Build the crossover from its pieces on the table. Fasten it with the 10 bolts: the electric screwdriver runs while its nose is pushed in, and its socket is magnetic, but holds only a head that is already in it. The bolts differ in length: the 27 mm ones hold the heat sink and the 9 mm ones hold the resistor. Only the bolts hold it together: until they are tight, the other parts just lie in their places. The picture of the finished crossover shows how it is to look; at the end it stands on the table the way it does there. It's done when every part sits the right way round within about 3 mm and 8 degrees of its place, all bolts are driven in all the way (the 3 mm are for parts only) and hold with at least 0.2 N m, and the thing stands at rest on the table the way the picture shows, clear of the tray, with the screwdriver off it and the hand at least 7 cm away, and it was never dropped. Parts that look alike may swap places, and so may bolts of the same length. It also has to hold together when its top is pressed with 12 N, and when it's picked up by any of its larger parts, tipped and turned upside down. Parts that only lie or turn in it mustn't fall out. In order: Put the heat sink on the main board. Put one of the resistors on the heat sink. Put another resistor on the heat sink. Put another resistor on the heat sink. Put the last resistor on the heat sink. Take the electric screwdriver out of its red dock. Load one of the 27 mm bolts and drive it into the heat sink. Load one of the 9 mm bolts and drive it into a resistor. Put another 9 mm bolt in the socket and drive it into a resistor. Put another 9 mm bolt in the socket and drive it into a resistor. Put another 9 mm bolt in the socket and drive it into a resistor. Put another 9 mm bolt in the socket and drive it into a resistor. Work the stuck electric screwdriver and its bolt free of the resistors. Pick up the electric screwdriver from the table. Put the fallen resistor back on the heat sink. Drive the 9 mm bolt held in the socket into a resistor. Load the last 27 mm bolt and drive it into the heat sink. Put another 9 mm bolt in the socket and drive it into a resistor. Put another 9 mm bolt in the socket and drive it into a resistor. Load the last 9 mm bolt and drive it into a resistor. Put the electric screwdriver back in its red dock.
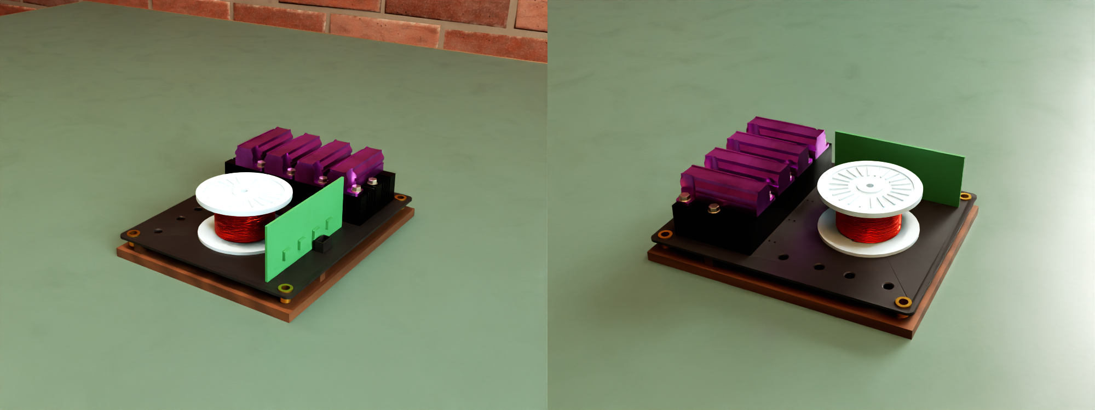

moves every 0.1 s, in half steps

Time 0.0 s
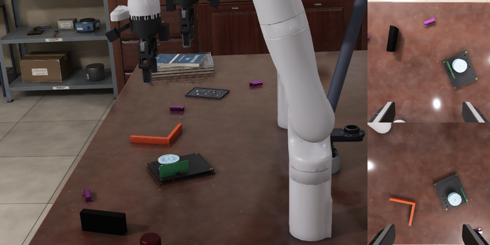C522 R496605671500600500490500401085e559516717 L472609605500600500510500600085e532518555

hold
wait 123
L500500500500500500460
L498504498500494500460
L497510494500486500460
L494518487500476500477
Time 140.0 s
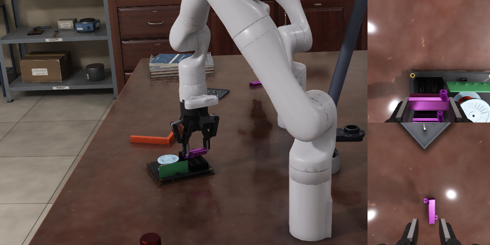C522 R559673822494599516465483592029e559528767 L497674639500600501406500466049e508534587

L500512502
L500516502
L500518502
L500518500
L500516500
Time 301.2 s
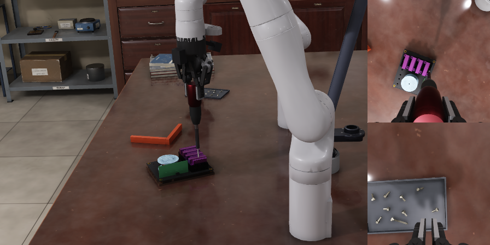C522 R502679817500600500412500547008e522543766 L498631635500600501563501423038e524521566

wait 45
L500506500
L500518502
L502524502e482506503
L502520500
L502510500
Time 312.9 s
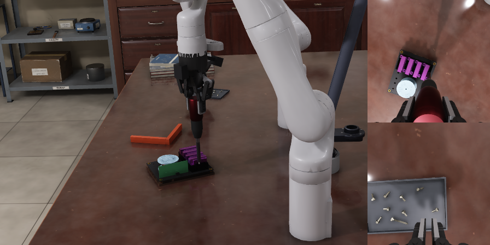C522 R502679817500600500412500547008e522543766 L498641635500600501563501423038e520523568

L496500503
L496500499
L499498494
L503498495
L504500501
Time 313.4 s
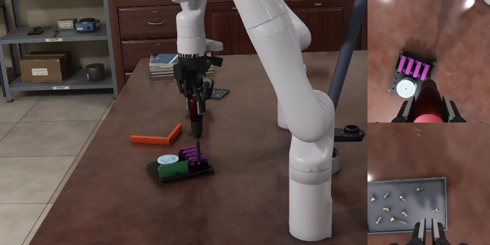C522 R502679817500600500412500547008e522543766 L498641635500600502563501423038e520523568

L501500506
L496500503
hold
L500502498
L502502498
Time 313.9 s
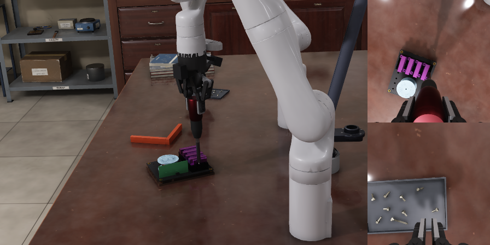C522 R502679817500600500412500547008e522543766 L498641635501600501563500423038e519524569

hold
hold
hold
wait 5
L502508498
L503514495
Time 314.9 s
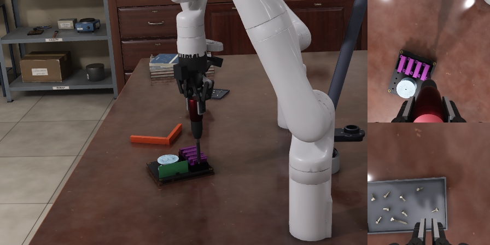C522 R502679817500600500412500547008e522543766 L498641635500600502563501423038e520523568

L503514495
L502510498
hold
L499510496
L501508494
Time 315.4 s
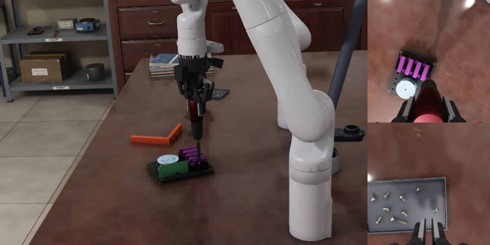C522 R502679817500600500412500547008e522543766 L498642635500600502563501423038e520523568

L503508493
L505508495
L504508499
hold
L500510498
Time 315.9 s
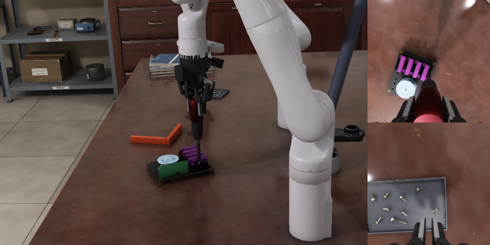C522 R502679817500600500412500547008e522543766 L499642635500600502563502423038e520523568

L500504498
L500494500
L500492500
hold
hold
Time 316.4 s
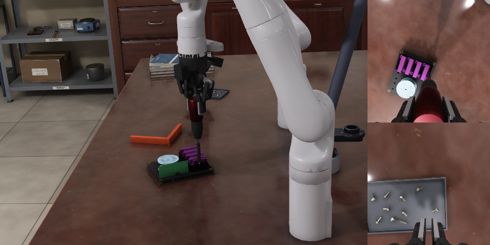C522 R502679817500600500412500547008e522543766 L498641635500600502563501423038e520523568

hold
hold
hold
hold
hold
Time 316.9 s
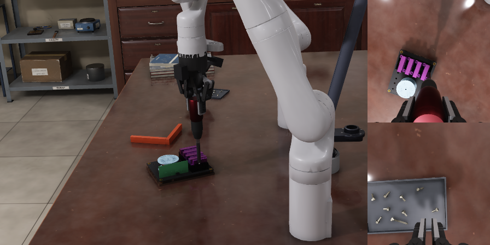C522 R502679817500600500412500547008e522543766 L498641635500600502563501423038e520523568

hold
hold
hold
hold
hold
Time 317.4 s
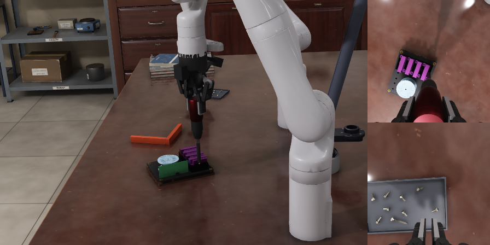C522 R502679817500600500412500547008e522543766 L498641635500600502563501423038e520523568

hold
hold
hold
hold
hold
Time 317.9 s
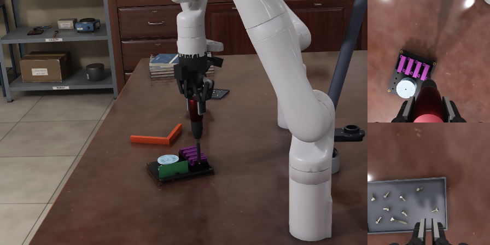C522 R502679817500600500412500547008e522543766 L498641635500600502563501423038e520523568

hold
hold
hold
hold
hold
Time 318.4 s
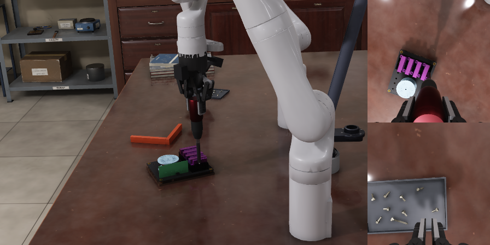C522 R502679817500600500412500547008e522543766 L498641635500600502563501423038e520523568

hold
hold
hold
hold
hold
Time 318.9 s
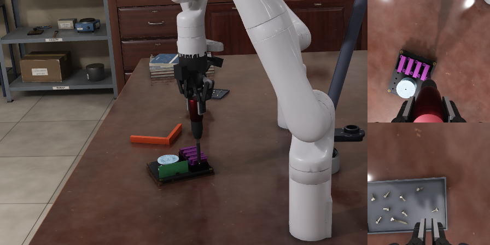C522 R502679817500600500412500547008e522543766 L498641635500600502563501423038e520523568

hold
hold
hold
hold
hold
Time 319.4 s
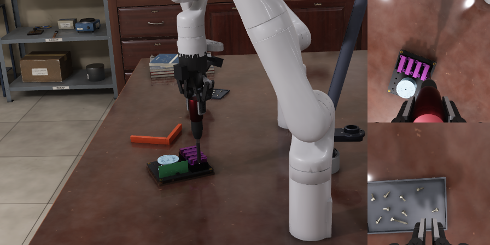C522 R502679817500600500412500547008e522543766 L498641635500600502563501423038e520523568

hold
hold
hold
hold
hold
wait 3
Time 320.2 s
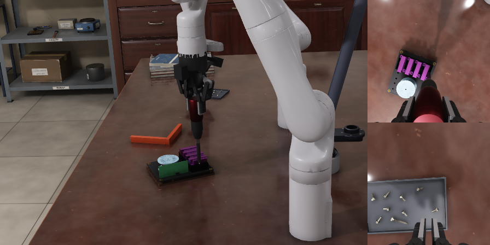C522 R502679817500600500412500547008e522543766 L498641635500600502563501423038e520523568

hold
hold
hold
hold
hold
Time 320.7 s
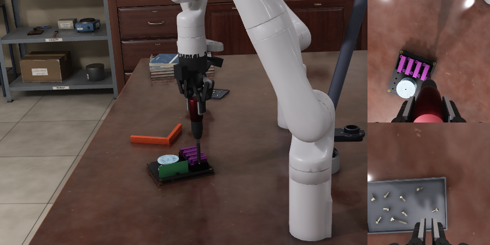C522 R502679817500600500412500547008e522543766 L498641635500600502563501423038e520523568

hold
hold
hold
hold
hold
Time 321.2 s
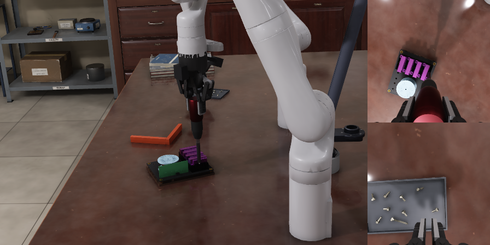C522 R502679817500600500412500547008e522543766 L498641635500600501563501423038e520523568

L500500500
L500506500
L500512500
L500516498
L500514498
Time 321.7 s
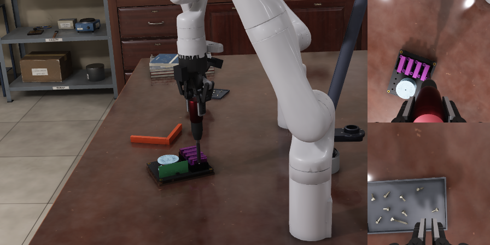C522 R502679817500600500412500547008e522543766 L498642635500600501563501423038e520524569

hold
hold
hold
hold
L502512498e509498509
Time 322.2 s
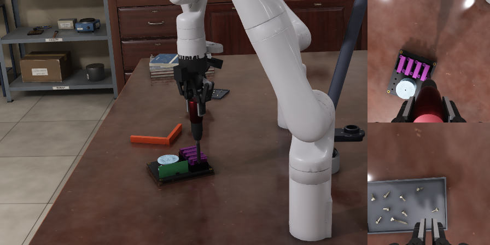C522 R502679817500600500412500547008e522543766 L498642635501600501563501423038e519524569

L502516498
L502516498500500500500
hold
L500518498
hold
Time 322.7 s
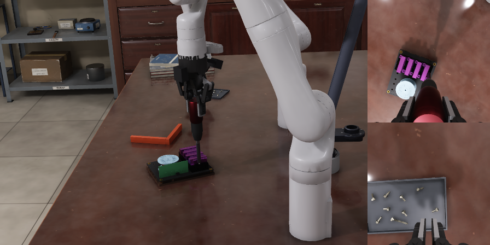C522 R502679817500600500412500547008e522543766 L498643635501600501563500423038e521523570

hold
hold
hold
hold
hold
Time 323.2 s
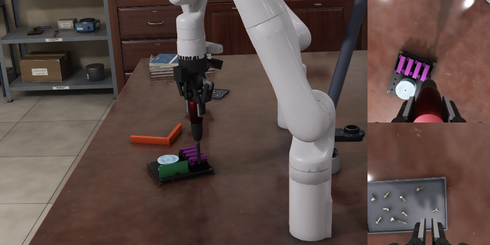C522 R502679817500600500412500547008e522543766 L498643635501600501563500423038e520523570

L501518496
hold
hold
hold
hold
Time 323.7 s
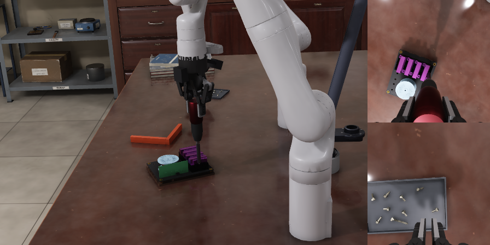C522 R502679817500600500412500547008e522543766 L498643635501600501563500423038e521523570

L502518498
hold
hold
hold
L501518496
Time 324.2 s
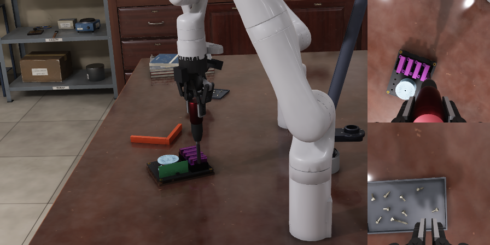C522 R502679817500600500412500547008e522543766 L498643635501600501563500423038e520523570

hold
hold
hold
hold
L502518498
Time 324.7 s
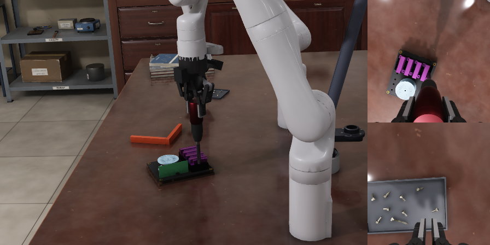C522 R502679817500600500412500547008e522543766 L498643635500600501563500423038e521523570

hold
hold
hold
hold
L499518496
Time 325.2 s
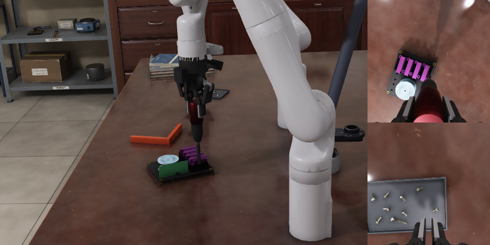C522 R502679817500600500412500547008e522543766 L498644635500600501563500423038e520523571

hold
hold
L502518498
hold
hold
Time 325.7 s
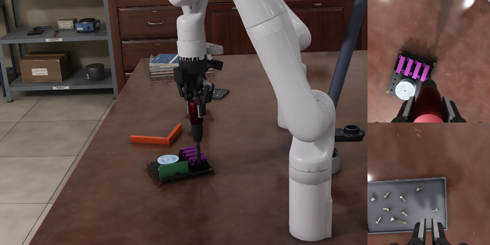C522 R502679817500600500412500547008e522543766 L498644635500600501563500423038e520523571

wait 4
R500500500500502500500
R500500500500506500500
R500500500500514500500
R500500500500524500500
R500500500500536500500
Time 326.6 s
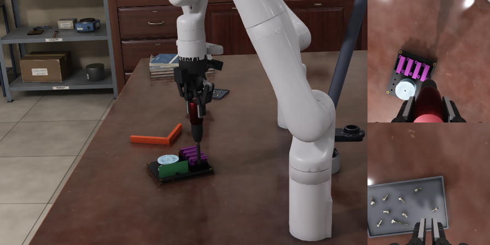C522 R502679817500600500417500555008e521543766 L498644635500600501563500423038e520523571

R500500500500546500500
R498502500500552500500
R498502500500556500500
R498500500500558500500e475510484
R500500500500558500500
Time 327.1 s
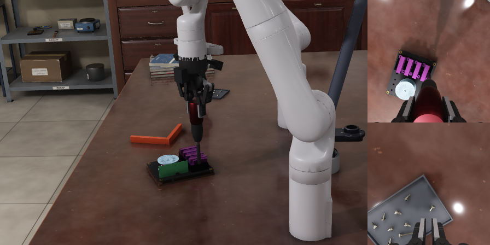C522 R502679817500600500451500587008e517545763 L498644635500600501563500423038e520523571

R500500500500556500500
R500500500500550500500
R498500498500542500500
R500500500500530500500
R498500500500518500500
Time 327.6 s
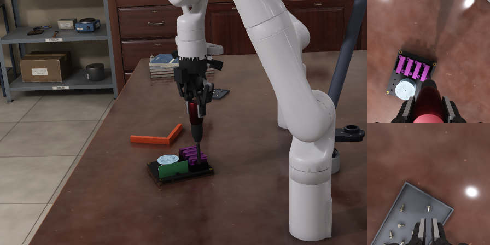C522 R501679817500600499491501600008e513547760 L498644635500600501563500423038e520523571

R500500500502510500500
hold
R500500500500500500500
hold
hold
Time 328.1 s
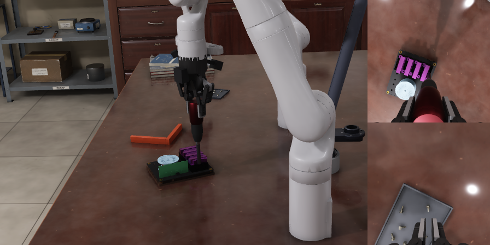C522 R501679817500600500495500600008e512547760 L498644635500600501563500423038e520523571

hold
hold
hold
hold
hold
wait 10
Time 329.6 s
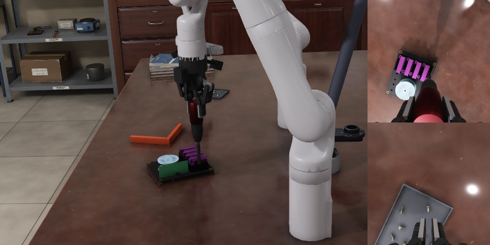C522 R501679817500600500495500600008e512547760 L498644635500600501563500423038e520523571

hold
hold
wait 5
R500506500500498500500
R498520500500496500500
R500532498500494500500
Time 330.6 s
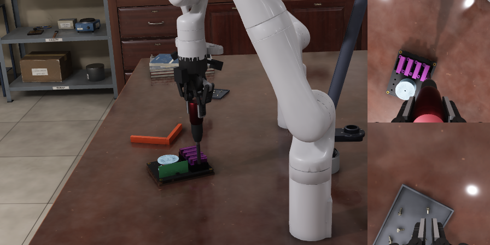C522 R501682817500600500493500600008e512548760 L498644635500600501563500423038e520523571

R500534498500494500500
R500526500e489516508
R500522500500498500500
R502514502
R500506502
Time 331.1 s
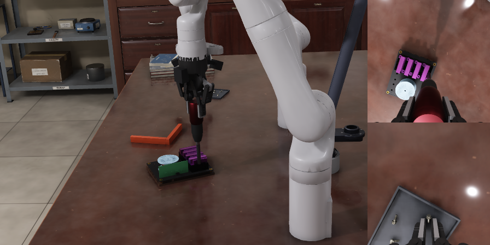C522 R501687817500600500491500600008e510551763 L498644635500600501563500423038e520523571

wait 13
R500504500500500500495
hold
hold
hold
hold
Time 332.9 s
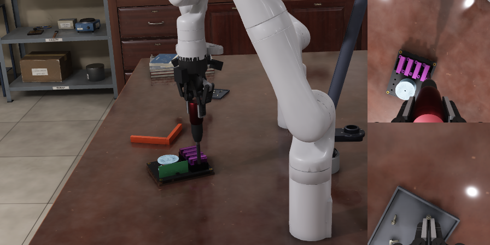C522 R501687817500600500491500600001e510551763 L498644635500600501563500423038e520523571

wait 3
R502496500
R502486498
R500474500
R498468500
R500476500
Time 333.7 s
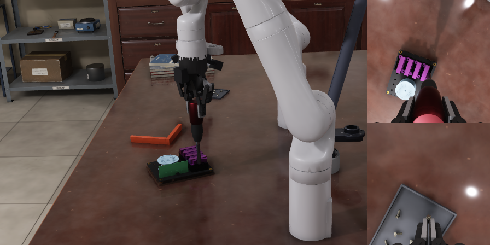C522 R501683817500600500491500600001e511549761 L498644635500600501563500423038e520523571

hold
R500496500
hold
R500500500
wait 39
R500500498
